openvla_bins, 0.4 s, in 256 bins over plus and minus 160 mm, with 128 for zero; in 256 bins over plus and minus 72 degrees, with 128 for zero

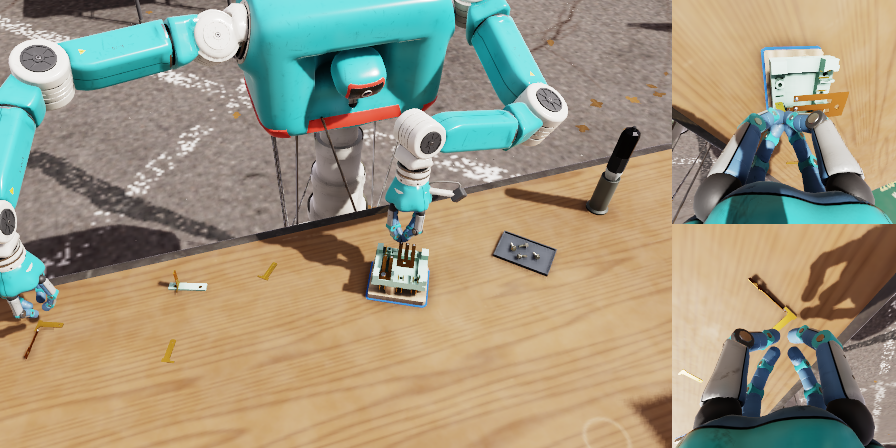R -535 145 1040, 0 69 72, 2 -72 69, 17, tips 0 -15 123, 15 0 123, 0 15 123, -15 0 123. L 127 21 1110, -7 81 58, 58 50 -64, 0, tips 0 6 122, 6 0 123, 0 -6 122, -6 0 123. Base. Camera 922, 1 -69 -72

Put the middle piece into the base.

128 128 128 128 128 128 34 128 128 128 128 128 128 128 128 128 128 128 128 126 128 129 128 128 128 0 128 128 128 128 128 128 128 128 128 128 128 128 128 128 128
